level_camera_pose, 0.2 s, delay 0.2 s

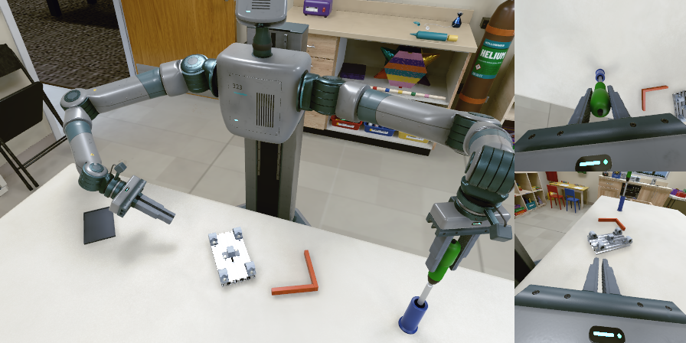R -268 800 764, 86 47 -20, -23 0 -97, 8. L 402 626 465, -1 100 0, -100 -1 -9, 36. Base. Camera 889, 0 63 78, 100 -1 0
R433700441586547480477500403008 L600656366499600500400499491036 B500500500

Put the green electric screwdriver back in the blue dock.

R433700441586547480477500403009 L600659366499600500400499491026
